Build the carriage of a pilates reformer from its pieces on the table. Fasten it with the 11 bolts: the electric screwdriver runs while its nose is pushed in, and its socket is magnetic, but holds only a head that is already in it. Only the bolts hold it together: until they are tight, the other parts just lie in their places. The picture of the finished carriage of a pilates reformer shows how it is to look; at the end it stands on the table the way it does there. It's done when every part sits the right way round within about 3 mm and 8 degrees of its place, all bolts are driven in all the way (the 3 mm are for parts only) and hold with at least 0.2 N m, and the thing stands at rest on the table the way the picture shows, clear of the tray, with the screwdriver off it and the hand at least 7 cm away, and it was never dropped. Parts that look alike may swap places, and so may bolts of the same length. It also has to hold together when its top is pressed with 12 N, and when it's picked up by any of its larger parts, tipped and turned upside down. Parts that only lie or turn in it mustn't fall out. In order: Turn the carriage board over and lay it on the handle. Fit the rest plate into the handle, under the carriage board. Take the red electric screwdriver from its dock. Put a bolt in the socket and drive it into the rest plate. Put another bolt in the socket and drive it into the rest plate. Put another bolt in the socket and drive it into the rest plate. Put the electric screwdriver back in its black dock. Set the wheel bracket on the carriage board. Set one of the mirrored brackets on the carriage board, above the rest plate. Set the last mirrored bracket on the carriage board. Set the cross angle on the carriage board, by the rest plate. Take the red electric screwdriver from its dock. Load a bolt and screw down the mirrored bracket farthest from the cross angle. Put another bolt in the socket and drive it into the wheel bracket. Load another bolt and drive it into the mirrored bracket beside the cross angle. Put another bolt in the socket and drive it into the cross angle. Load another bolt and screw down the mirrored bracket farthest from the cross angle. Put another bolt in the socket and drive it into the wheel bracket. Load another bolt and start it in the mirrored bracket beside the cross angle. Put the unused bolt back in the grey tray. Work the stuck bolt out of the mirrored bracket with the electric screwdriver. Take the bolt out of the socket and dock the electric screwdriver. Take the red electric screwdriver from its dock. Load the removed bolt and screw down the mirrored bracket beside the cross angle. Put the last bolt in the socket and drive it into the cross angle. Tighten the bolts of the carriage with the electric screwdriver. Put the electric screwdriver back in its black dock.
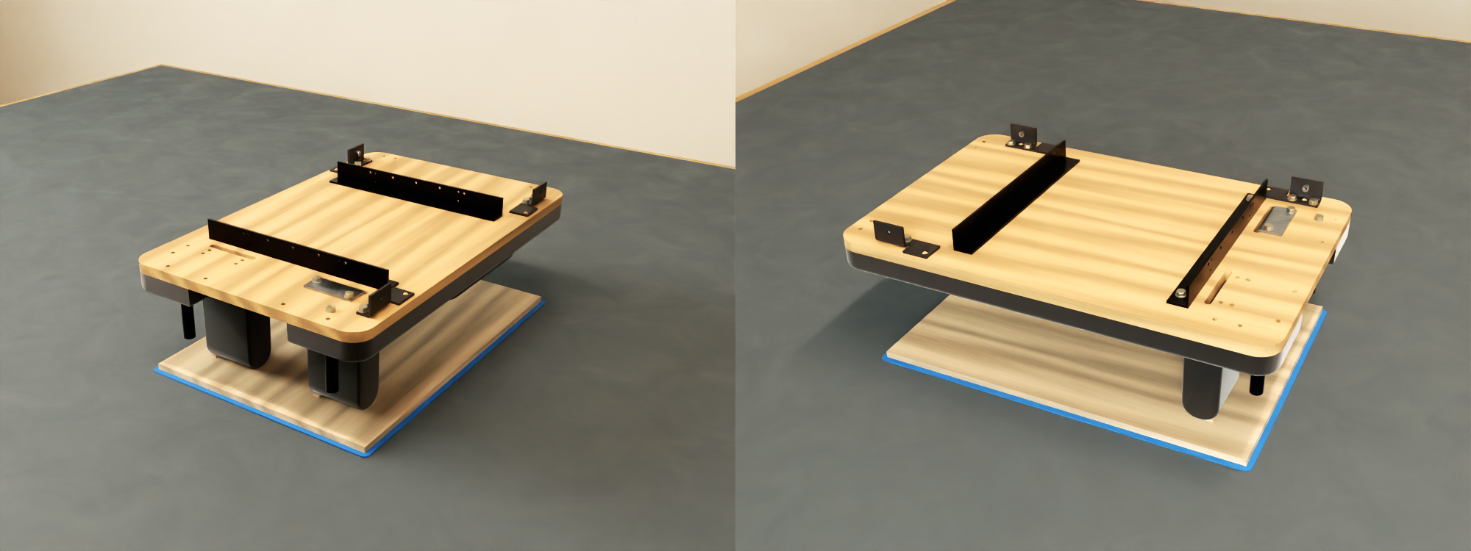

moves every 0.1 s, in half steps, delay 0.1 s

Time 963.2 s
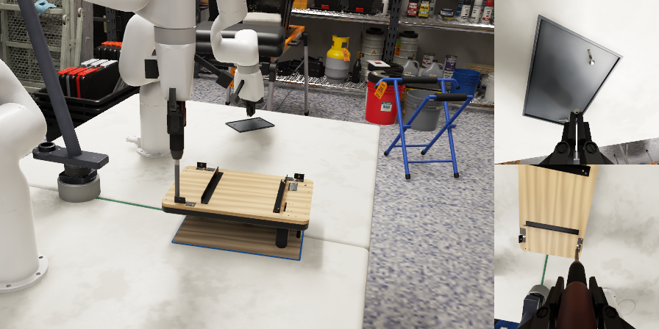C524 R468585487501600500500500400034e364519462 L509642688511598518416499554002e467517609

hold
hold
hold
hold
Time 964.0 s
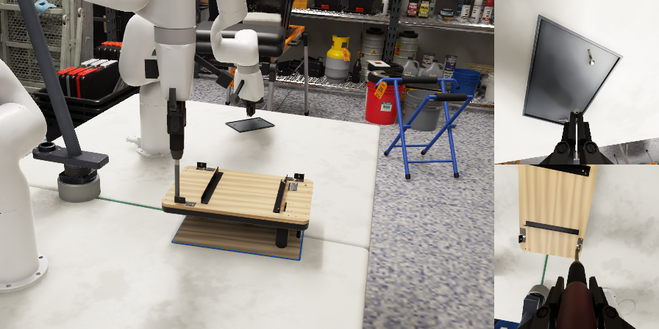C524 R468585487501600500500500400034e364519462 L509642688511598518416499554002e467517609

hold
hold
hold
hold
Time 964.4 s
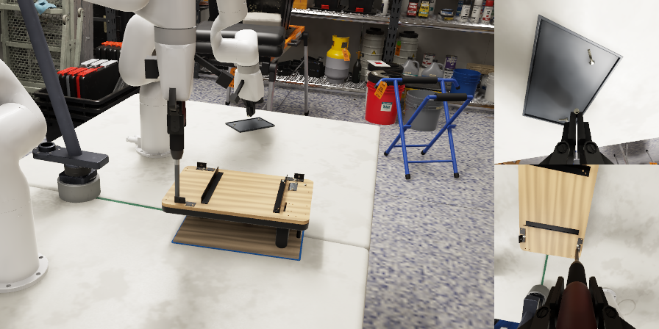C524 R468585487501600500500500400034e364519462 L509642688511598518416499554002e467517609

hold
hold
hold
hold
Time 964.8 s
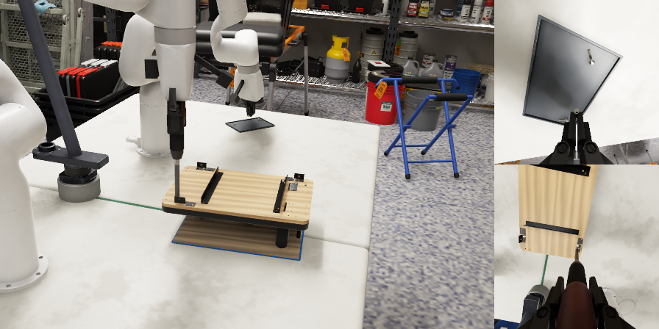C524 R468585487501600500500500400034e364519462 L509642688511598518416499554002e467517609

hold
hold
hold
hold
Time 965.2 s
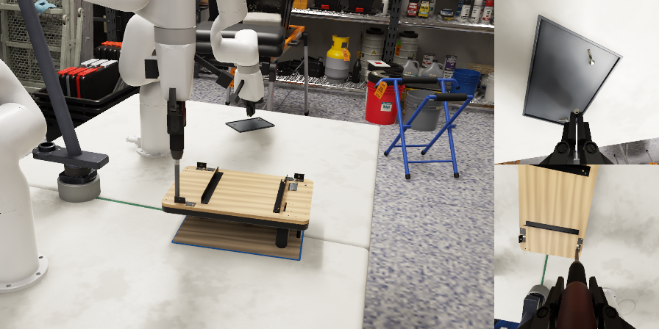C524 R468585487501600500500500400034e364519462 L509642688511598518416499554002e467517609

hold
hold
hold
hold
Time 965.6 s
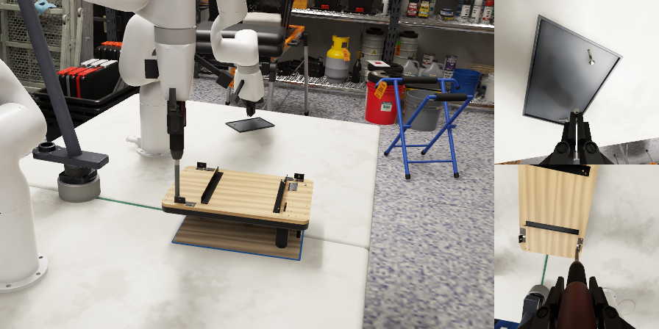C524 R468585487501600500500500400034e364519462 L509642688511598518416499554002e467517609

hold
hold
hold
hold
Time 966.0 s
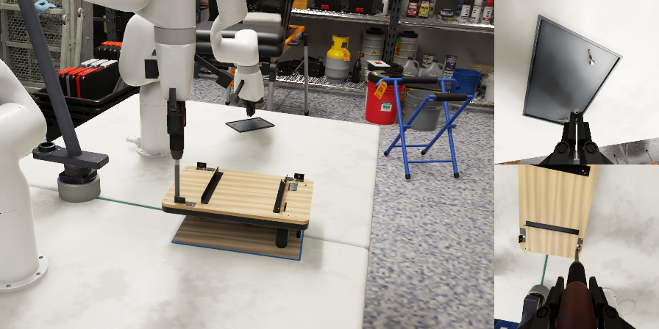C524 R468585487501600500500500400034e364519462 L509642688511598518416499554002e467517609

hold
hold
hold
hold
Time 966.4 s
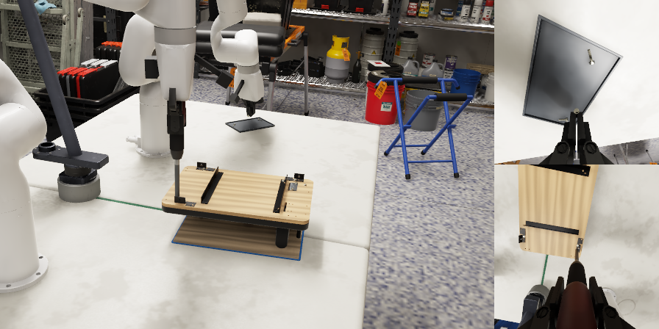C524 R468585487501600500500500400034e364519462 L509642688511598518416499554002e467517609

hold
hold
hold
hold
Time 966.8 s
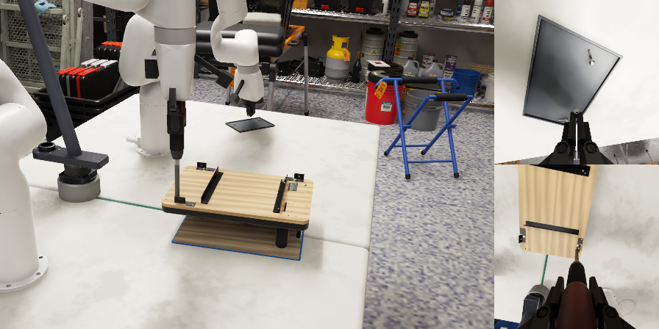C524 R468585487501600500500500400034e364519462 L509642688511598518416499554002e467517609

hold
hold
hold
hold
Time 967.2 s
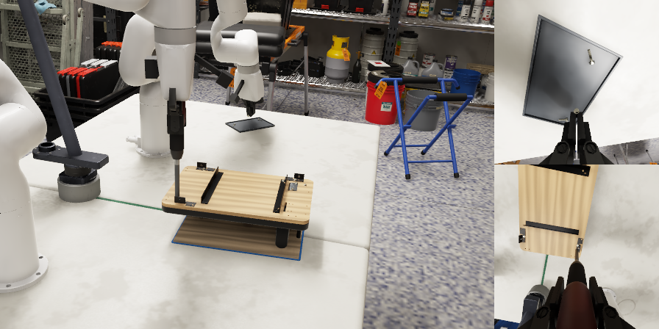C524 R468585487501600500500500400034e364519462 L509642688511598518416499554002e467517609

hold
hold
hold
hold
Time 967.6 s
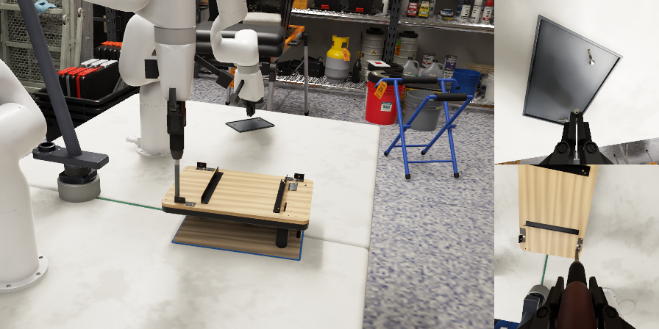C524 R468585487501600500500500400034e364519462 L509642688511598518416499554002e467517609

hold
hold
hold
hold
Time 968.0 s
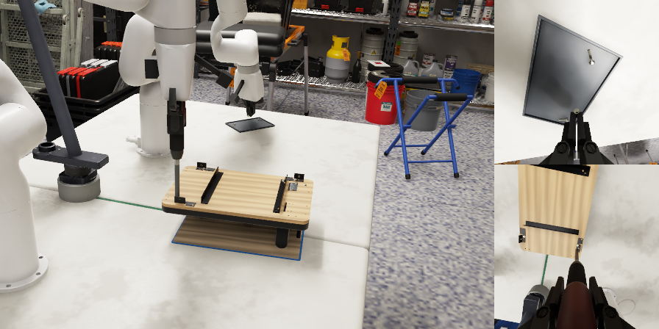C524 R468585487501600500500500400034e364519462 L509642688511598518416499554002e467517609

R498504499
R498506499
R498510499
R498512499
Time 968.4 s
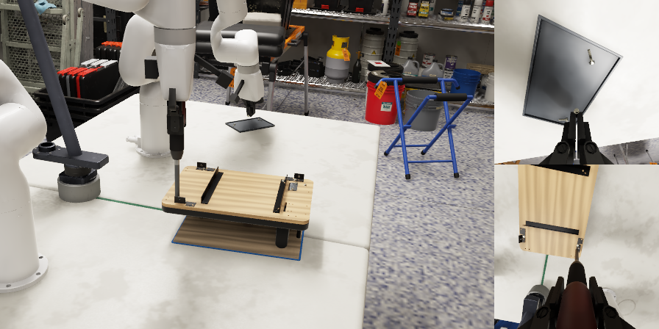C524 R468586487501600500500500400034e364519462 L509642688511598518416499554002e467517609

R498514499
R499514497
hold
hold
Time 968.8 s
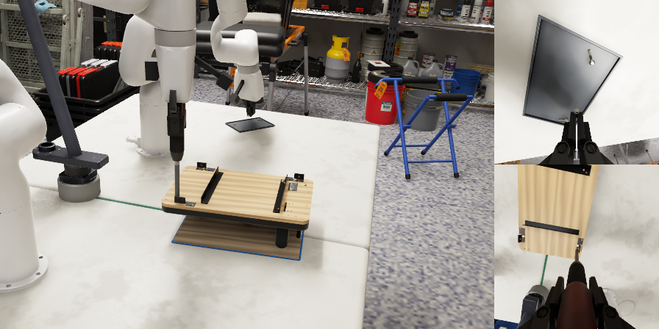C524 R468586487501600501500501400034e364519462 L509642688511598518416499554002e467517609

R498514499
hold
hold
R497514498
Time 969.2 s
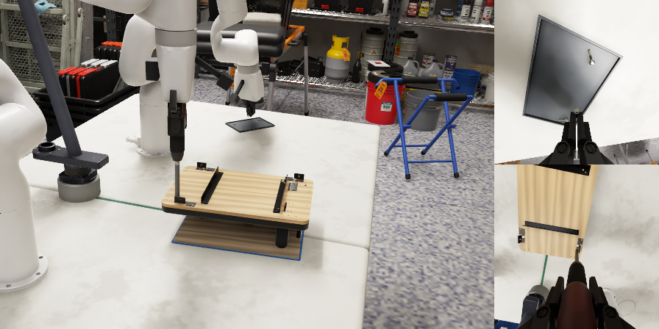C524 R468586487501600500500500400034e364519462 L509642688511598518416499554002e467517609

hold
hold
hold
hold
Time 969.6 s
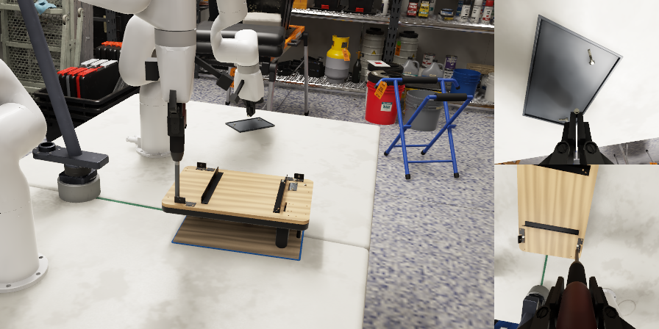C524 R468586487501600500500500400034e364519462 L509642688511598518416499554002e467517609

hold
R497516498
hold
hold
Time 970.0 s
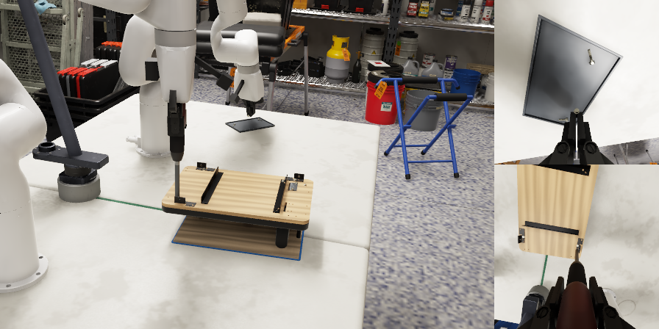C524 R468586487501600500500500400034e364519462 L509642688511598518416499554002e467517609

hold
hold
R497512498
R497506498
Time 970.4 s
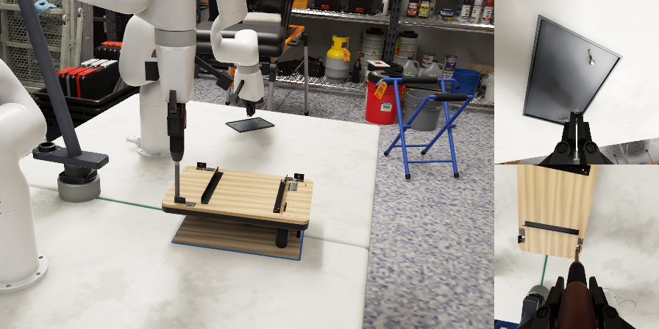C524 R468586487501600500500500400034e364519462 L509642688511598518416499554002e467517609

R497502498
R498498499
R498500499
hold
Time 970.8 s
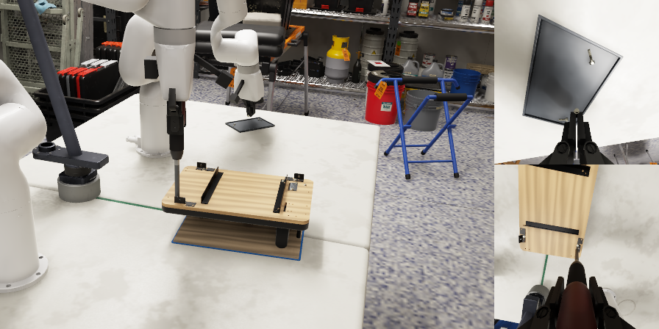C524 R468585487501600501500501400034e364519462 L509642688511598518416499554002e467517609

hold
hold
hold
hold
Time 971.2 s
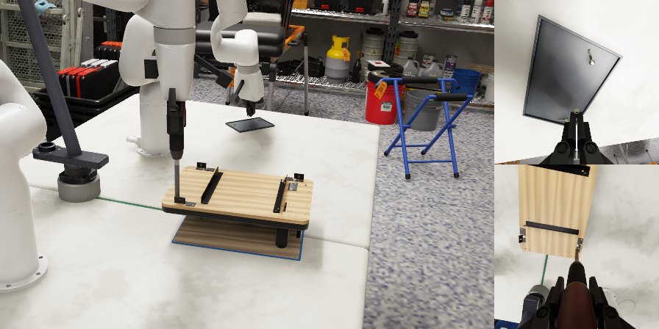C524 R468585487501600501500501400034e364519462 L509642688511598518416499554002e467517609

hold
hold
hold
hold
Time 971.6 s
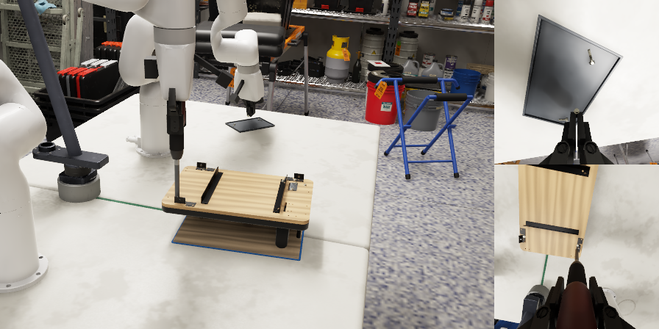C524 R468585487501600501500501400034e364519462 L509642688511598518416499554002e467517609

hold
hold
hold
hold
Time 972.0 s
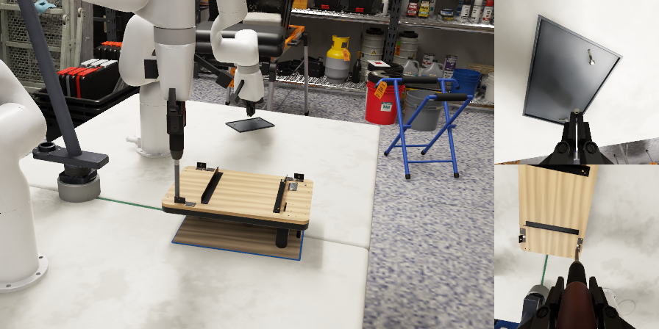C524 R468585487501600501500501400034e364519462 L509642688511598518416499554002e467517609

hold
hold
hold
hold
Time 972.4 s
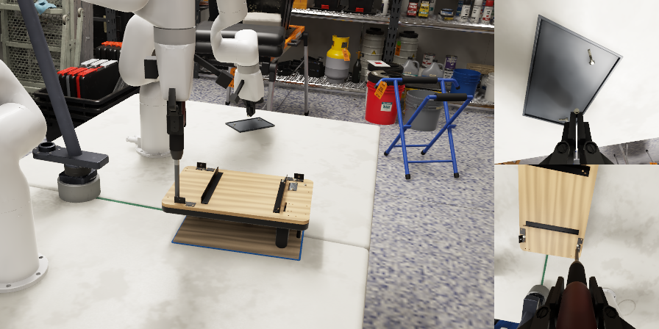C524 R468585487501600501500501400034e364519462 L509642688511598518416499554002e467517609

hold
hold
hold
hold
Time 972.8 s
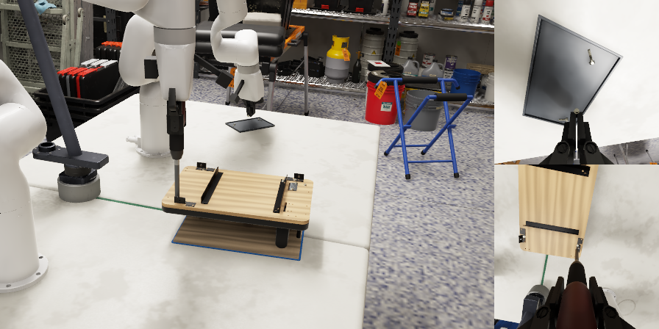C524 R468585487501600501500501400034e364519462 L509642688511598518416499554002e467517609

hold
hold
hold
hold
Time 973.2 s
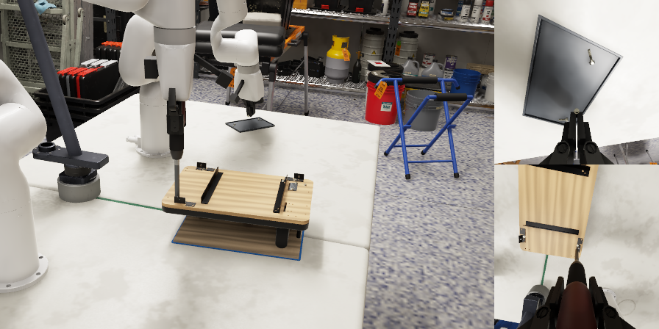C524 R468585487501600501500501400034e364519462 L509642688511598518416499554002e467517609

hold
hold
hold
hold
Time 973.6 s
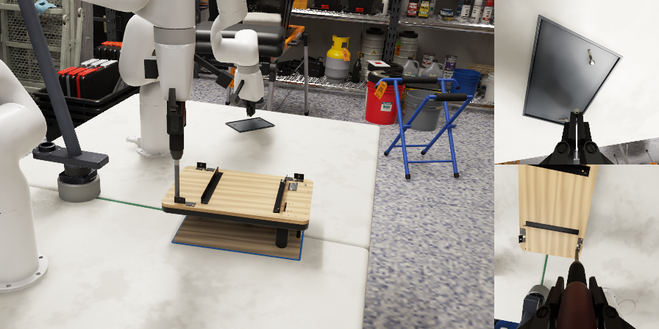C524 R468585487501600501500501400034e364519462 L509642688511598518416499554002e467517609

hold
hold
hold
hold
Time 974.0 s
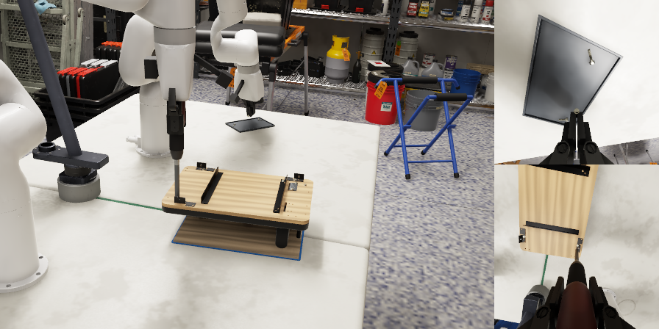C524 R468585487501600501500501400034e364519462 L509642688511598518416499554002e467517609

hold
hold
hold
hold
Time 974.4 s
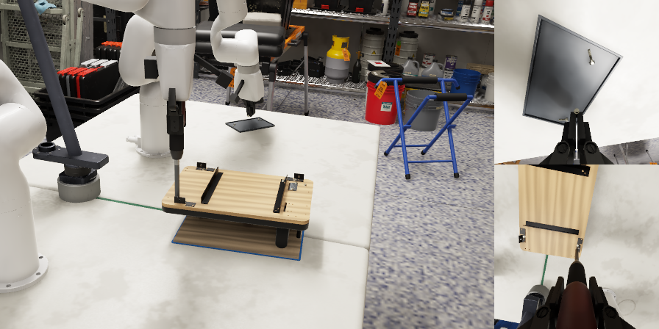C524 R468585487501600501500501400034e364519462 L509642688511598518416499554002e467517609

hold
hold
hold
hold
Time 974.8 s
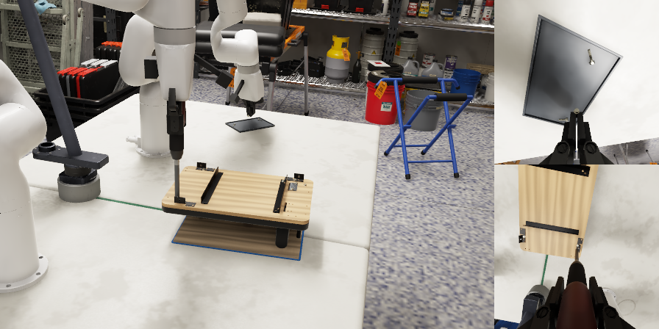C524 R468585487501600501500501400034e364519462 L509642688511598518416499554002e467517609

hold
hold
hold
hold
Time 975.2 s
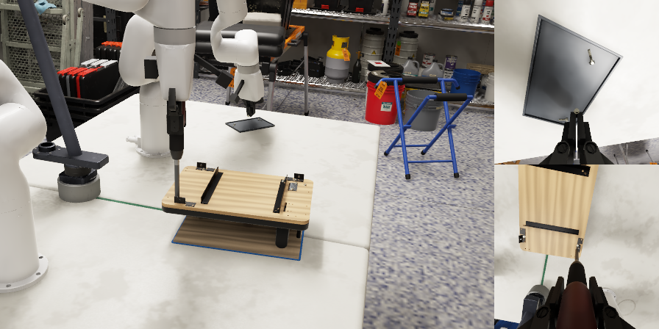C524 R468585487501600501500501400034e364519462 L509642688511598518416499554002e467517609

hold
hold
hold
hold
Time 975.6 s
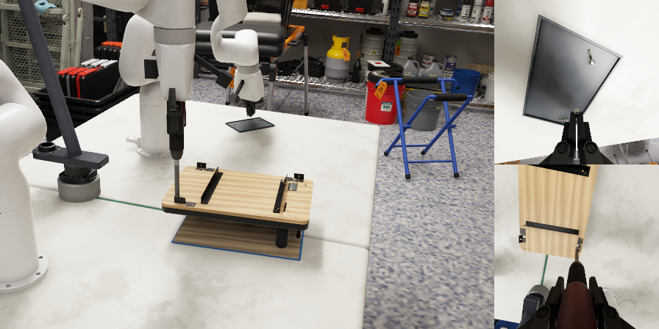C524 R468585487501600501500501400034e364519462 L509642688511598518416499554002e467517609

R498502499 L500492500500502500500
R498498499 L501484498500504500500e492498486
R500494500 L503476495500512500500e486496480
R500490500 L505476487499524502500
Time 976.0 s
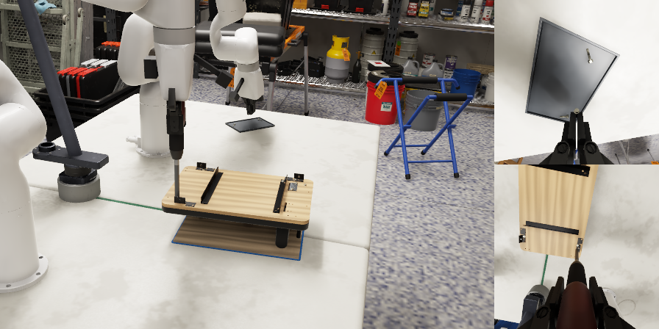C524 R468585487501600501500501400034e363519462 L510638687512598518420499560002e465517607

R499478502 L506478478496542502500
R500470500 L509482468496558502500
R510460506 L510488462498568503500
R521460512 L512492459497576505500
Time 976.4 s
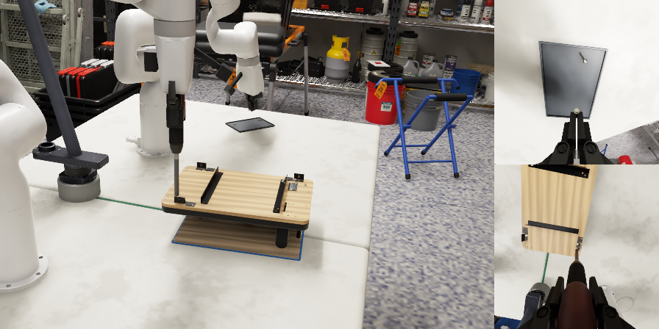C524 R469580487501600500500500400034e365519462 L512635681516598511447499585002e456514608

R536460525 L512496459496578507500
R549464535 L511494460497580505500
R568466546 L510494458499582506500
R580468553 L512492459500580504500
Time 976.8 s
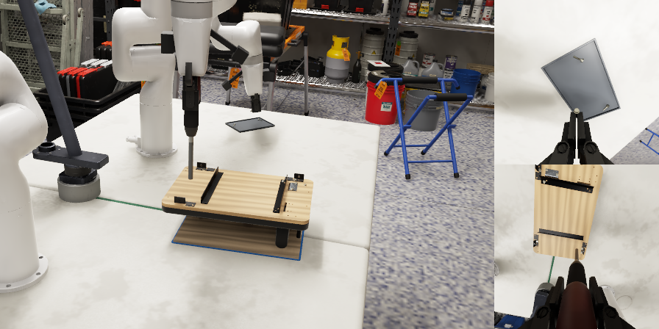C524 R481572496500600500500500400034e377514461 L514634671514599500510499599002e453513607

R588472559 L512492459500580504500e491498495
R585476560 L509494459501578505500
R578480556 L509496459501580505500
R573482550 L512496459501582505500
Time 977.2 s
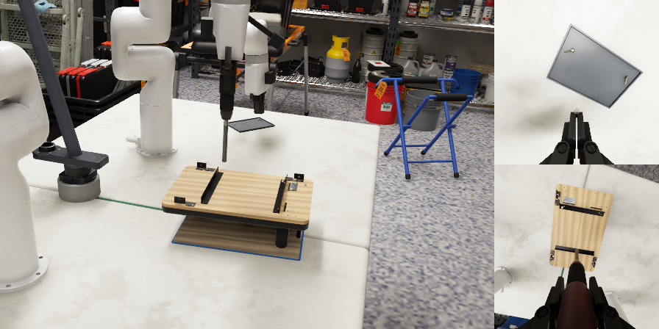C524 R498568508500600500500500400034e402512459 L517633662508599494564499577002e452513604

R553486540 L510496462502578504500e493498496
R539490529501500498500 L510496458502580504500
R521494516 L509496459505580503500
R508496507 L510496462506580501500e491500488
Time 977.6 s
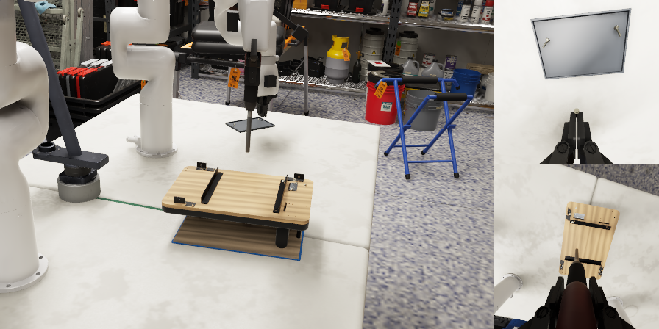C524 R505566513501600500500500400034e415514457 L519632654502600495596499528002e451513602

L511496460504580500500
L511496460504580500500
L514494460504580500500
L511494460504578500500
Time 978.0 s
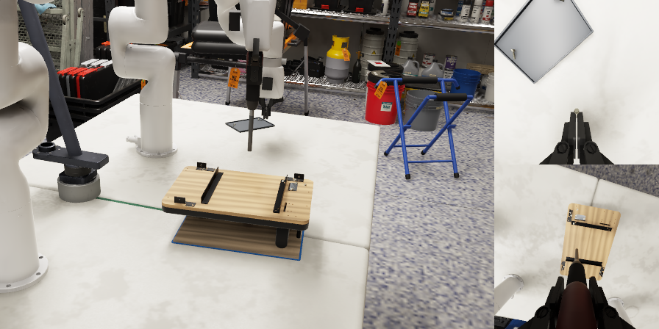C524 R505566513501600500500500400034e415514457 L521631646500600497597500477002e449513599

L512492459504578498500e483500486
L513492457504580498500
L511494460504578498500
L515494458503582495500
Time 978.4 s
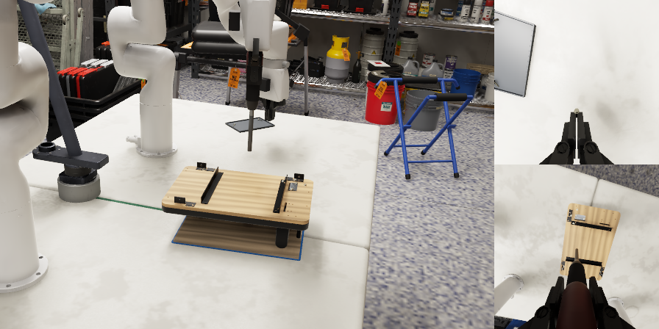C524 R505566513501600500500500400034e415514457 L524629636501600501562500422002e445513595

L513496461501580494500e482498499
L513496461500578496500
L512496459500580496500
L512496459500580496500
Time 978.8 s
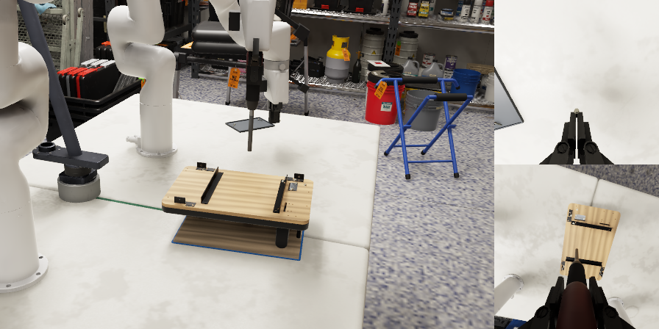C524 R505566513501600500500500400034e415514457 L527629629504600500516499401002e442513594

L512496459500580496500e485498510
L512494459499580495500
L512494459497580494500
L513496457496582495500
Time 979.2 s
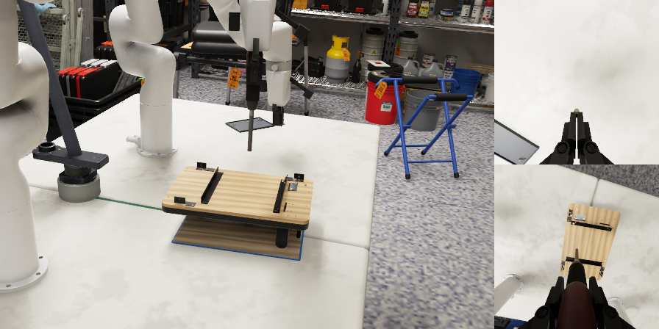C524 R505566513501600500500500400034e415514457 L529627620507600496458499409002e439513596

L512496459496580495500
L510496458496580495500e505496524
L510494458495580497500
L510494455495576497500
